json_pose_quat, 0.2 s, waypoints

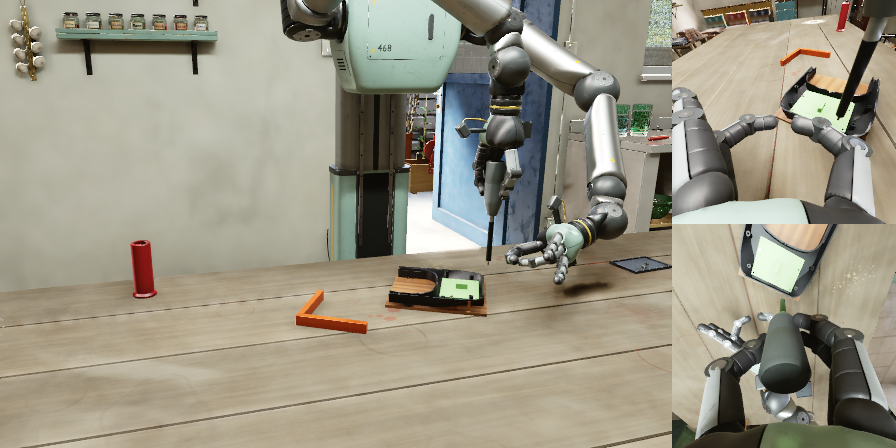R 494 58 982, -1 -1 -100, -100 3 1, 27, tips 0 -23 144, 23 18 146, 0 22 146, -23 78 145. L 562 66 848, 9 -96 -27, -98 -5 -18, 14, tips 0 17 129, 23 -98 133, 0 -15 130, -23 -103 129. Base. Camera 1481 -562 1211, -93 27 -26, 28 96 0
{"right": {"position": [0.494, 0.058, 0.982], "rotation": [0.009, 0.698, -0.716, -0.002], "gripper": 0.027, "thumb": [0.000, -0.023, 0.144], "index": [0.023, 0.018, 0.146], "middle": [0.000, 0.022, 0.146], "ring": [-0.023, 0.078, 0.145]}, "left": {"position": [0.562, 0.066, 0.848], "rotation": [0.363, 0.536, -0.588, 0.485], "gripper": 0.014, "thumb": [0.000, 0.017, 0.129], "index": [0.023, -0.098, 0.133], "middle": [0.000, -0.015, 0.130], "ring": [-0.023, -0.103, 0.129]}, "base": [0.000, 0.000, 0.000]}

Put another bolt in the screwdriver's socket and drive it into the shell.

{"right": {"position": [0.483, 0.051, 0.974], "rotation": [0.010, 0.744, -0.669, -0.001], "gripper": 0.012, "thumb": [0.000, 0.005, 0.131], "index": [0.023, -0.004, 0.137], "middle": [0.000, -0.003, 0.136]}, "left": {"position": [0.572, 0.052, 0.846], "rotation": [0.375, 0.500, -0.640, 0.446], "index": [0.023, -0.102, 0.129], "ring": [-0.023, -0.102, 0.129]}}
